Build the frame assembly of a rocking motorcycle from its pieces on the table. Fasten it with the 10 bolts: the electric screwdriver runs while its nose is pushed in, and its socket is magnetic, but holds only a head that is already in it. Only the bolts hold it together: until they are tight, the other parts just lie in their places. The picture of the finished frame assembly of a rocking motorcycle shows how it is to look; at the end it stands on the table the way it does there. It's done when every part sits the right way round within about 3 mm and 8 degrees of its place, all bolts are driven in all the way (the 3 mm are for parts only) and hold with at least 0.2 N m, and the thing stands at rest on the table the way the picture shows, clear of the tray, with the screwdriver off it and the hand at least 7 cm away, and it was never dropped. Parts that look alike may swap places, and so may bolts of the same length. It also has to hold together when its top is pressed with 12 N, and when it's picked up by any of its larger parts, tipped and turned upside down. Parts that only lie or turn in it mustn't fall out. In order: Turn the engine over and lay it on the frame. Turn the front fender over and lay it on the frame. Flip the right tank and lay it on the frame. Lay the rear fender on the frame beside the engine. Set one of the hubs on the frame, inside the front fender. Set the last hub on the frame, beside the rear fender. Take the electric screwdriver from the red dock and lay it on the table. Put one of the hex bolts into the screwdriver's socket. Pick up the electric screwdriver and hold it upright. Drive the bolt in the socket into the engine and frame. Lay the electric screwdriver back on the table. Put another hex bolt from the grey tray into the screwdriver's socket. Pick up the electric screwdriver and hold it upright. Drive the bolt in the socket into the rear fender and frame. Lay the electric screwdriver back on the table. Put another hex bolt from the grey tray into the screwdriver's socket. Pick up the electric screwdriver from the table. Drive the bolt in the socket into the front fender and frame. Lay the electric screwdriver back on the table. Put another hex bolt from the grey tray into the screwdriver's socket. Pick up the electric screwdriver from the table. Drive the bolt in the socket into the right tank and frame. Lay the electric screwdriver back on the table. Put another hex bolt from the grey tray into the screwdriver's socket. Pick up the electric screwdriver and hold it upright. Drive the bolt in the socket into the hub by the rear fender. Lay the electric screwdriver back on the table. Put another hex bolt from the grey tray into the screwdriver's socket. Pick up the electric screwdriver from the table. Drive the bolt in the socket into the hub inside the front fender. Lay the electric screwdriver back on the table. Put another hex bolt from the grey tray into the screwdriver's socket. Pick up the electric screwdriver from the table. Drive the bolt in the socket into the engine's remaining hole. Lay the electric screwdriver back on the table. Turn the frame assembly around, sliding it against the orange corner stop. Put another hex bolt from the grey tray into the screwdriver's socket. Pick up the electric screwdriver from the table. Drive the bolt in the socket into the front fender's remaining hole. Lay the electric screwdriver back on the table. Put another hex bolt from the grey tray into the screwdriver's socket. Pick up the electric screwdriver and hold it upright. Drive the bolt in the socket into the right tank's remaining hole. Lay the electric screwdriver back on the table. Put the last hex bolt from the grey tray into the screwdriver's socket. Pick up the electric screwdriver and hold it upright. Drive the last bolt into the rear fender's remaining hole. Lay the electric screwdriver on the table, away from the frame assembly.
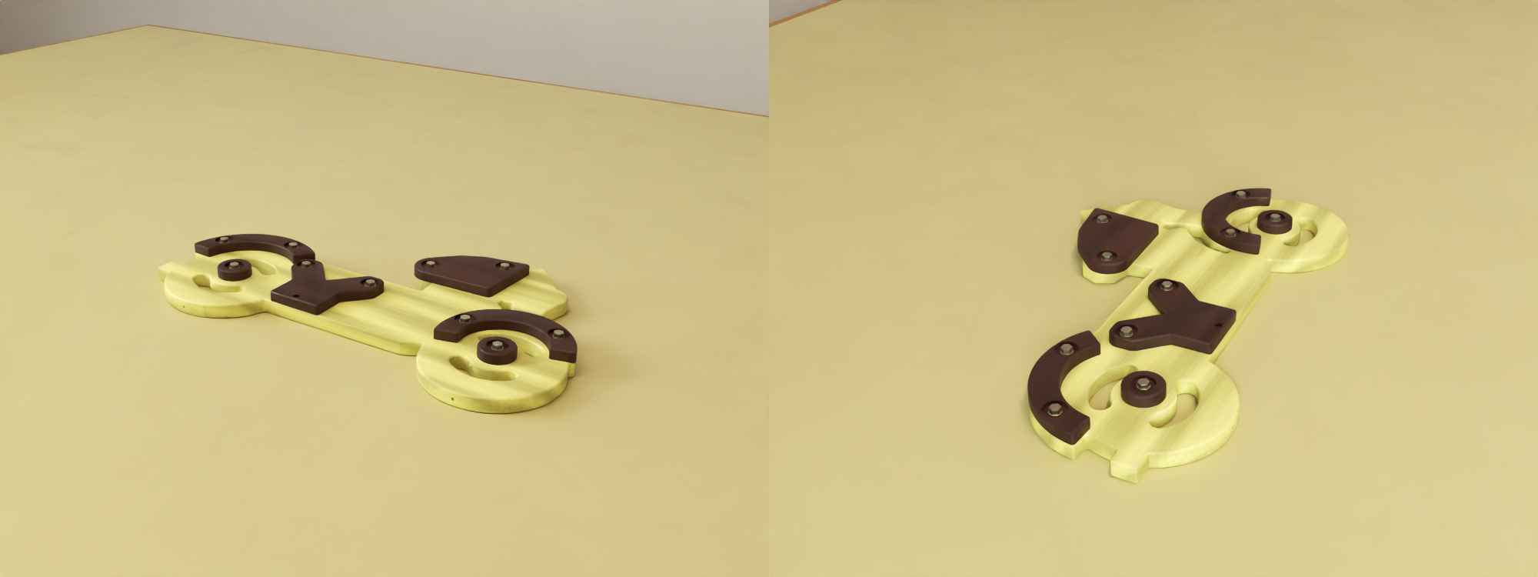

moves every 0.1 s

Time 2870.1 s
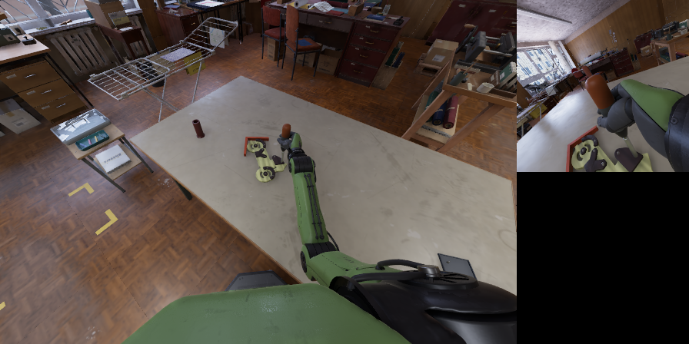C554 R526629391439546565569490572002t515545622i523562623m506560623r490544557e545628272 E495554

R500508500
R500508500
R500508500
R499508500
R499509500
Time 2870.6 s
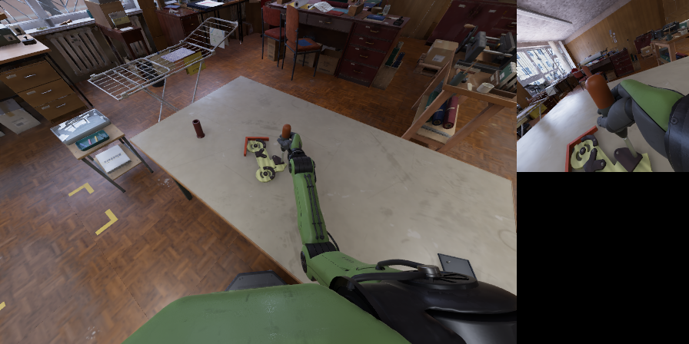C554 R526629391439546565569490572002t515545622i523562623m506560623r490544557e545628272 E495554

hold
R499510500
hold
hold
R499510500
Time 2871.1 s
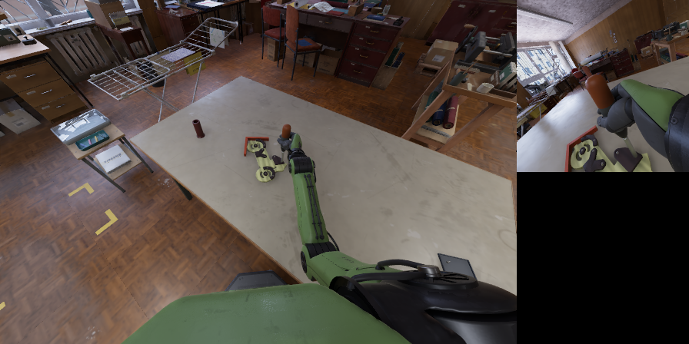C554 R526630391439546565569490572002t515545622i523562623m506560623r490544557e545628272 E495554

Rt497518492
hold
R499510500
hold
R499511500
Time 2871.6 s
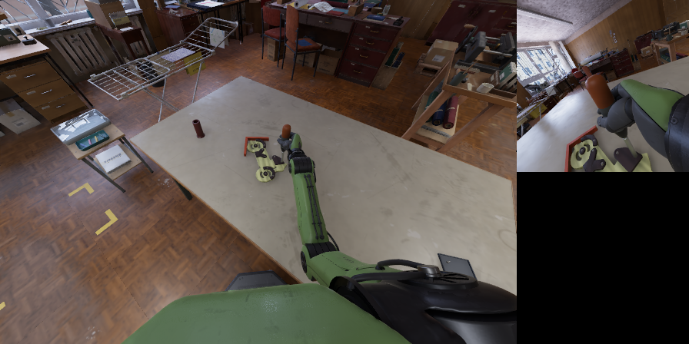C554 R526630391439546565569490572002t515545622i523562623m506560623r490544557e545628272 E495554

hold
R499510500
hold
hold
R499510500
